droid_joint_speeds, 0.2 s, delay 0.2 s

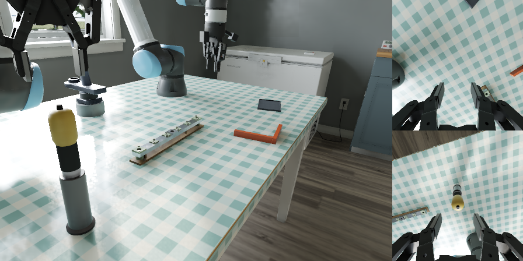R joints -13 -10 108 96 91 2, 487 -386 282, -4 0 -100, -26 -97 1, 60. L joints -3 -27 134 108 90 -123, 351 300 185, 1 0 -100, 86 -50 0, 51. Camera 843 -585 342, -49 78 -39, 84 54 3

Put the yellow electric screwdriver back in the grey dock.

done
